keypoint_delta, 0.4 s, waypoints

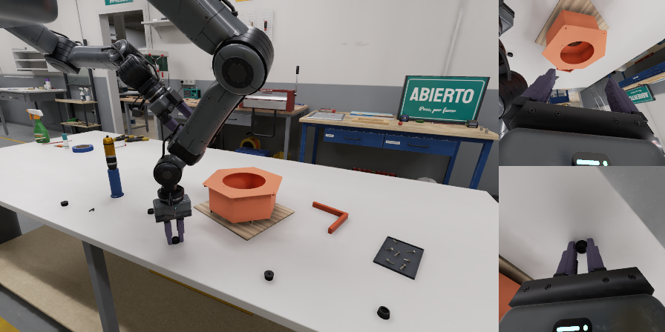R -206 446 626, 0 100 0, -91 0 -42, 21. L -184 154 789, 63 75 20, 9 -32 94, 94. Base. Camera 1221, 1 33 94, 100 -2 0

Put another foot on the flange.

R500500500491500496509500504 L406582529420580462397523454
